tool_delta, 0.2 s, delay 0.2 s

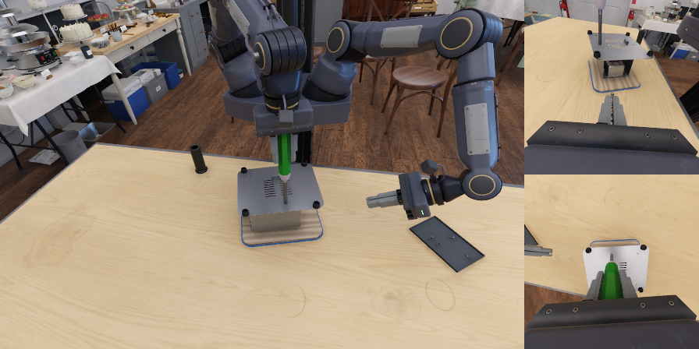R 17 373 479, 0 100 0, -99 0 -11, 27. L 240 541 477, -86 45 23, 24 -4 97, 2. Camera 657, -6 66 75, 100 8 0

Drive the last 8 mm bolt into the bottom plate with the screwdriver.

R500500504500500500473 L531503527499523504498
